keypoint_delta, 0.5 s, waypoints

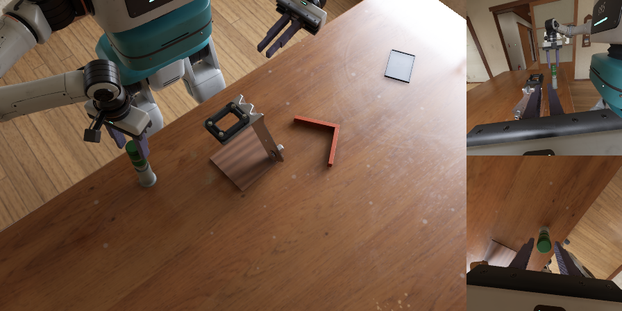R -240 881 476, 0 100 0, -89 0 45, 54. L 81 829 730, -65 17 -74, -75 -4 66, 17. Base. Camera 1828, 0 89 46, 100 0 0

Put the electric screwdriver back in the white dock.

R500460500500500500500500500 L500499499500501500500501500 B500500500
